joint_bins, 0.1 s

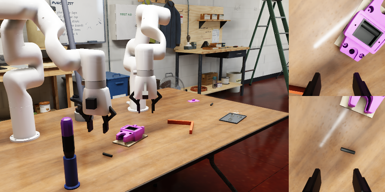R joints 20 0 2 136 0 44 -103, 447 -170 122, -1 -1 -100, 81 58 -1, 53. L joints 102 -14 -68 141 -18 45 7, 391 114 124, 0 0 -100, -65 -76 0, 53. Camera 1302 -649 472, -75 62 -24, 64 77 -2

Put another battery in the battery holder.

130 139 128 126 126 119 146 152 105 118 139 137 119 129 156 151
